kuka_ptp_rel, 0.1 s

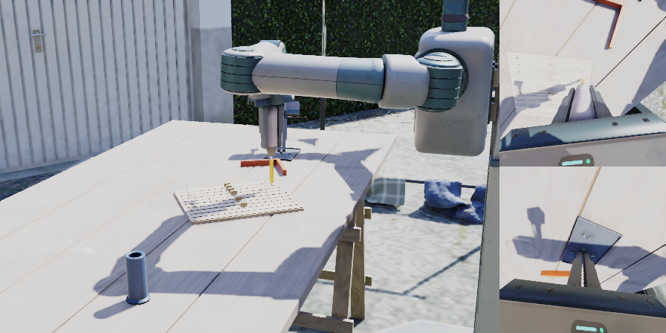R joints 56 49 -50 75 96 -96 -87, 627 -357 27, -15 48 -86, -95 -30 0, 5. L joints 94 19 -91 107 -86 90 49, 536 14 145, 0 0 -100, -63 -78 0, 35. Torso joints 621. Base. Camera -41 1696 618, 34 -89 -29, -94 -35 -2

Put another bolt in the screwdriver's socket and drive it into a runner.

R: PTP_REL {A1 -0.12, A2 -0.07, A3 -0.01, A4 -0.09, A5 -0.09, A6 0.12, A7 -0.11}
R: GRIP(7.7)
L: PTP_REL {A1 -0.19, A2 -0.05, A3 -0.12, A4 -0.12, A5 -0.23, A6 -0.12, A7 -0.07}
L: GRIP(0.0)
